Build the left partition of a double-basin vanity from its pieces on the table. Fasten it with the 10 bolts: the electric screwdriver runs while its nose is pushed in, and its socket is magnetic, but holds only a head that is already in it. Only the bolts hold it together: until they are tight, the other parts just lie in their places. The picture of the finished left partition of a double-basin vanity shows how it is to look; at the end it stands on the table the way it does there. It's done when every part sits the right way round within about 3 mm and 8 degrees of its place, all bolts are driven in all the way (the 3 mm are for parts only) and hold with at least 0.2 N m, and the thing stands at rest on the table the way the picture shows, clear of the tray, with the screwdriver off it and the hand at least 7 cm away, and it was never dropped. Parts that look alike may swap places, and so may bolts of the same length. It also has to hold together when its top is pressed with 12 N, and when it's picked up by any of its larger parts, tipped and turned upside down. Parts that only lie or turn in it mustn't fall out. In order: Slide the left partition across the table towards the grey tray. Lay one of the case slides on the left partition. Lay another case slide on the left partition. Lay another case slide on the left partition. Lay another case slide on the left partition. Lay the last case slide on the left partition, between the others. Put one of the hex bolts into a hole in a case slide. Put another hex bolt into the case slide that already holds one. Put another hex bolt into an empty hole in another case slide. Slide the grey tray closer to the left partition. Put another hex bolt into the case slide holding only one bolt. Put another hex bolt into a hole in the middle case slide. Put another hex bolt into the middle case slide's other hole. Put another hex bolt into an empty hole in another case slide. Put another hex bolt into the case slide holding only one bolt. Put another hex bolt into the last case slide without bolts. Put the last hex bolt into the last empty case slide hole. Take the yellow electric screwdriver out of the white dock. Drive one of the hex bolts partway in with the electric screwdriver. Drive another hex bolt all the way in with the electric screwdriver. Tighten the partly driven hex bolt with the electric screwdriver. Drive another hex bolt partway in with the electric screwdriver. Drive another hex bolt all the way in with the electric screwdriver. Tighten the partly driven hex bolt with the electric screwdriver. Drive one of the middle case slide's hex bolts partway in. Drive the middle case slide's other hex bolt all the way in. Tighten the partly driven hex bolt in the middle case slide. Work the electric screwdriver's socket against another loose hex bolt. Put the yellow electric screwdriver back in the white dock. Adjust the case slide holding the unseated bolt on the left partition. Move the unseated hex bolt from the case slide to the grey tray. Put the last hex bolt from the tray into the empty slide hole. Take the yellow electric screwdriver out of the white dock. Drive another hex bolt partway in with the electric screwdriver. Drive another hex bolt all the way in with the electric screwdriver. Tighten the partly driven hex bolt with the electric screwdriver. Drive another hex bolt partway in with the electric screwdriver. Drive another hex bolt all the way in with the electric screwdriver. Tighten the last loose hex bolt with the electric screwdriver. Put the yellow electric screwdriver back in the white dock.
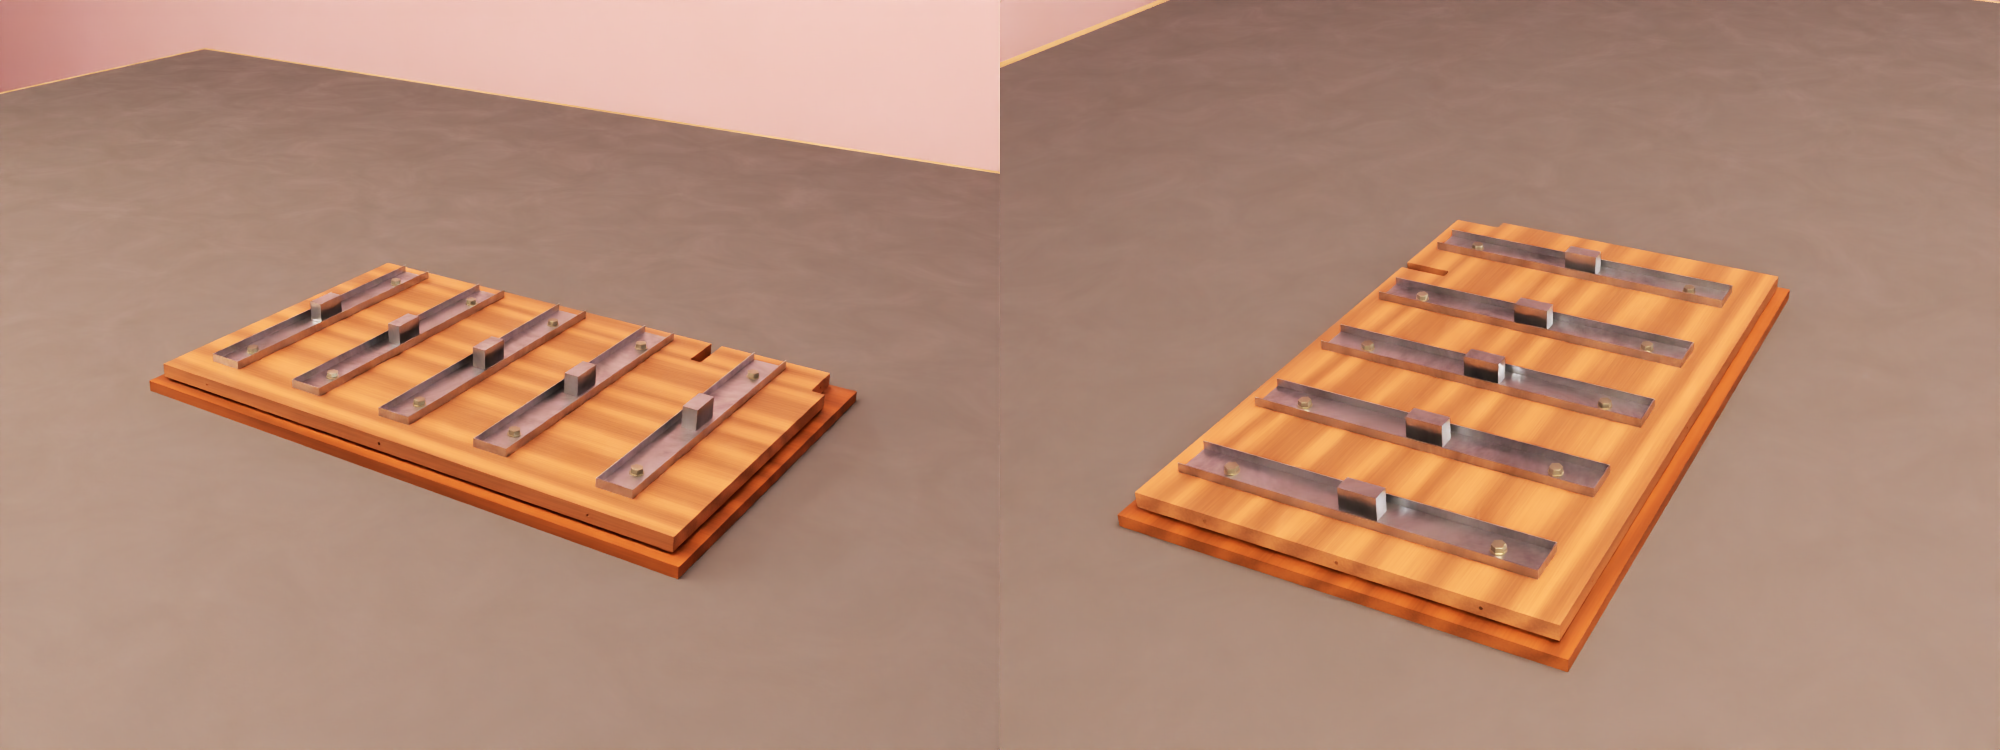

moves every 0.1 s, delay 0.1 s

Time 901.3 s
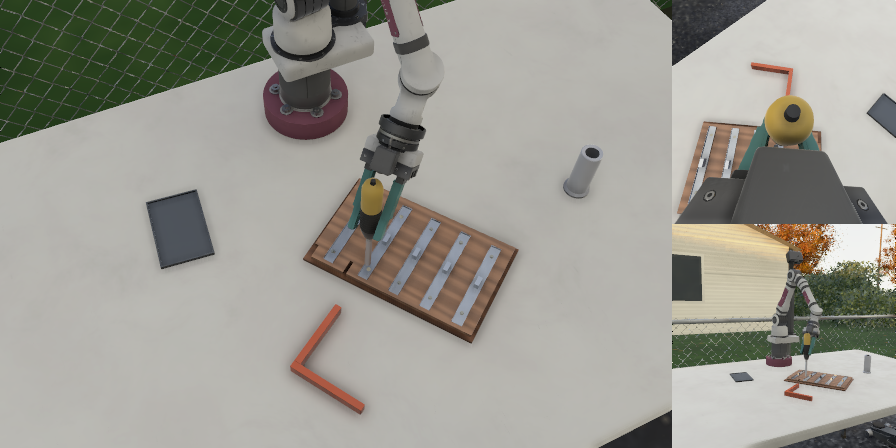C556 R512730401470579446413500549033

R502506499
R501505500
R500504501
R500502500
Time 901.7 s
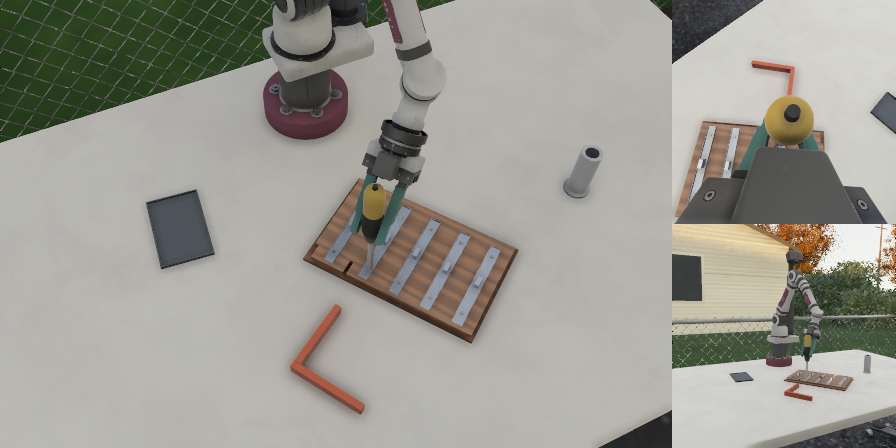C556 R513732401470579446413500549033

R500501499
hold
R500500500
hold
R499499500
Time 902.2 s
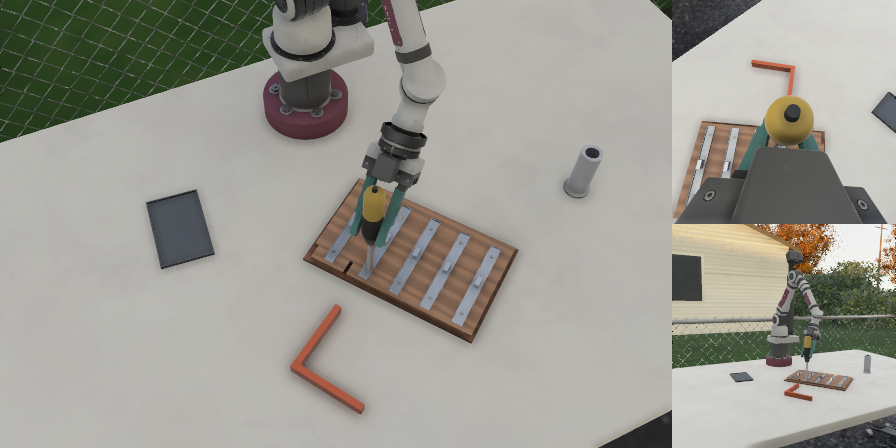C556 R512733400470579446413500549033

R498499499
R498500497503500499500
R497501494506500497500
R496501492507500496500
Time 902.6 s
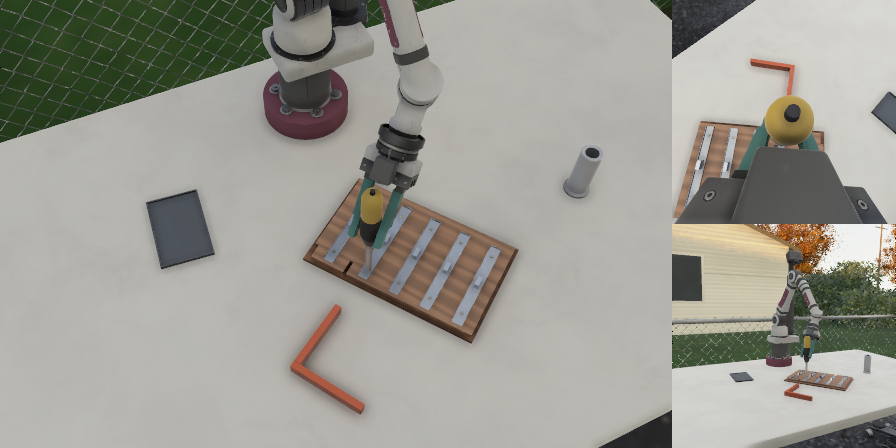C556 R511734399472582450413500549033

R496501491507500495500
R496502491508500495500
R496502492508500495500
R495502493507500496500
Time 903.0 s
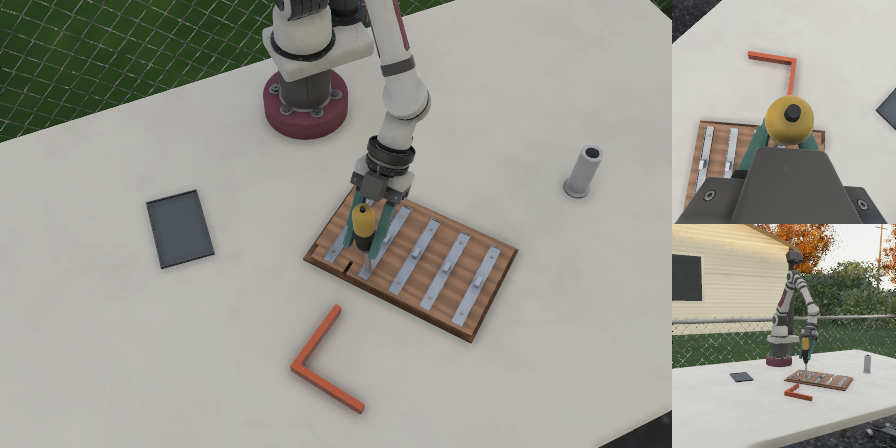C556 R510735396477588459413500549033

R495503492507500496500
R496503492508500495500
R496503493508500495500
R496504493507500496500
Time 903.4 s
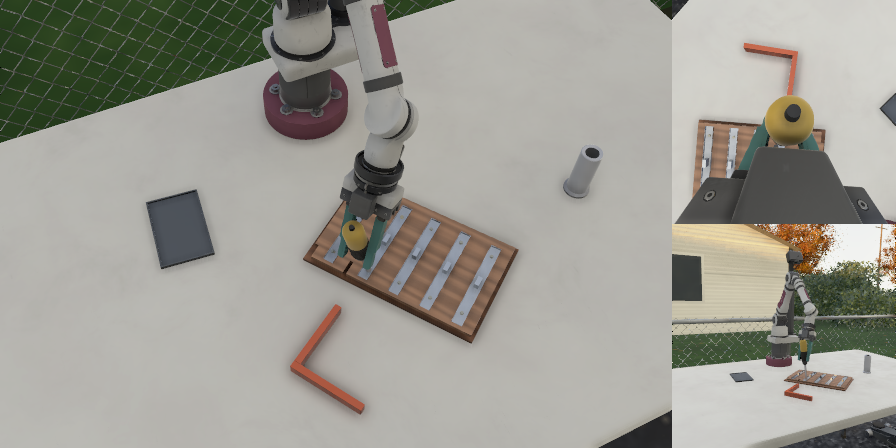C556 R508737392484595472413500549033

R496504493507500496500
R496504493507499496500
R496504494506499496500
R497503496505500497500
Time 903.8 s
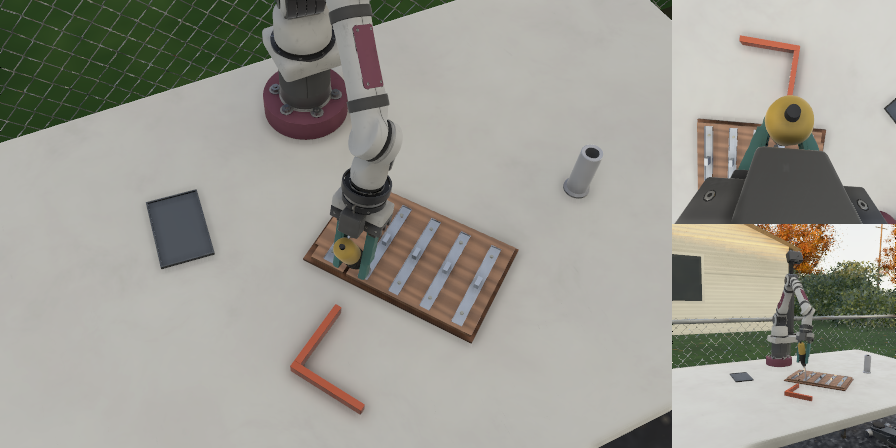C556 R506739389490598481413500549033

R498503497504500497500
hold
hold
hold
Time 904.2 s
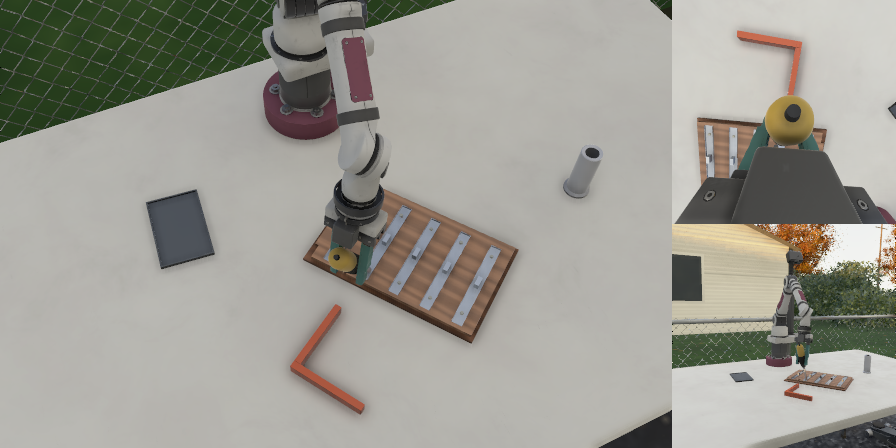C556 R505740388493599486413501548033

hold
hold
hold
hold
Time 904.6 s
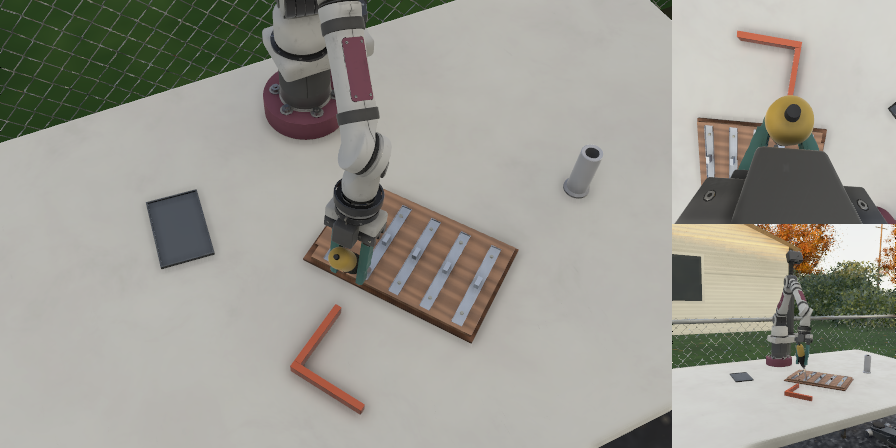C556 R505740388493599486413501549033

hold
hold
hold
hold
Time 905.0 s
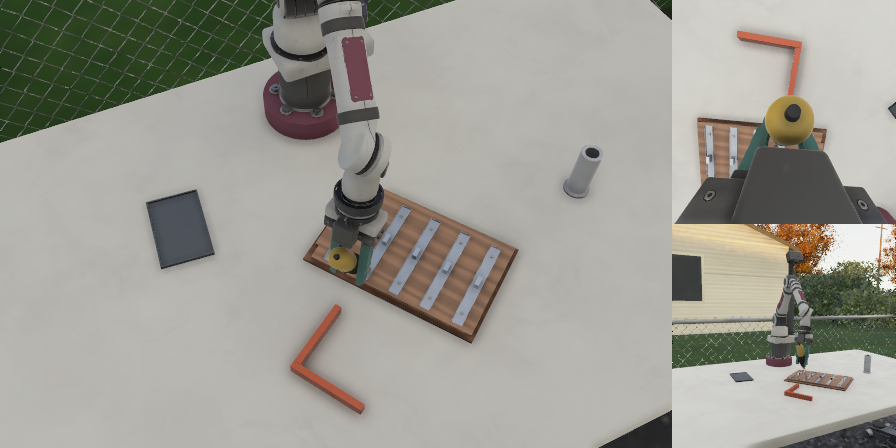C556 R505740388493599486413501549033

hold
hold
hold
hold
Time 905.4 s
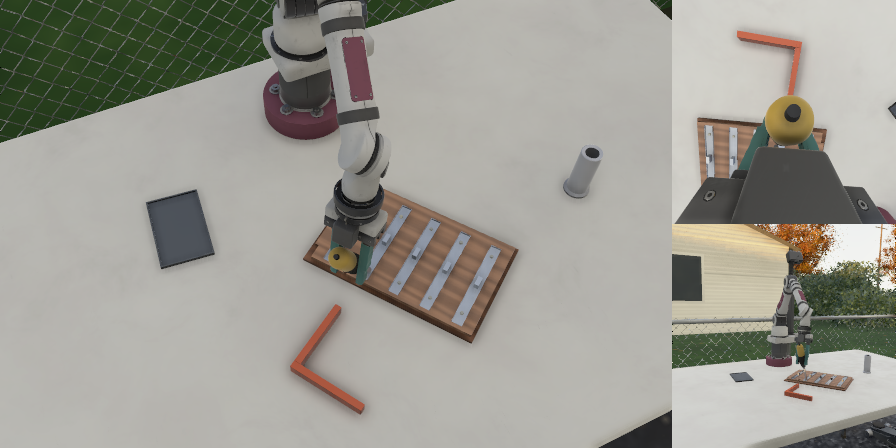C556 R505740388493599486413501549033

hold
hold
hold
hold
